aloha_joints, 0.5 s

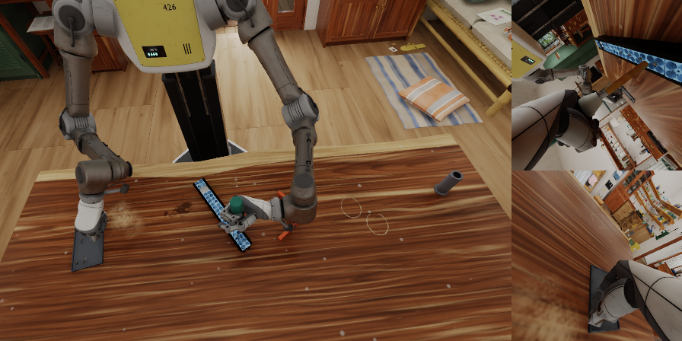R joints 14 28 -33 108 -4 -92 50, 564 -295 32, -12 -21 -97, 95 -30 -6, 0, tips 19 44 122, 20 56 123, 7 48 71, -11 45 63. L joints 32 31 -14 78 122 -78 -167, 675 120 187, 58 -82 -3, 82 58 3, 0, tips 22 -63 116, 21 -40 73, 6 -39 73, -10 -36 66. Torso joints 765. Base. Camera 954 203 869, -56 4 -83, 11 99 -2
[0.555, 0.548, -0.240, 1.357, 2.124, -1.360, -2.921, 0.00, 0.022, -0.063, 0.116, 0.021, -0.040, 0.073, 0.006, -0.039, 0.073, -0.010, -0.036, 0.066, 0.241, 0.483, -0.572, 1.879, -0.069, -1.614, 0.867, 0.00, 0.019, 0.044, 0.122, 0.020, 0.056, 0.123, 0.007, 0.048, 0.071, -0.011, 0.045, 0.063, 0.765, 0.000, 0.000, 0.000]

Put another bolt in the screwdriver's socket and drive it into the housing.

[0.555, 0.550, -0.243, 1.361, 2.122, -1.358, -2.914, 0.00, 0.024, -0.071, 0.111, 0.022, -0.047, 0.061, 0.005, -0.049, 0.064, -0.011, -0.045, 0.059, 0.261, 0.520, -0.679, 1.919, -0.097, -1.623, 0.775, 0.00, 0.019, 0.047, 0.121, 0.021, 0.054, 0.121, 0.007, 0.048, 0.071, -0.011, 0.045, 0.064, 0.765, 0.000, 0.000, 0.000]
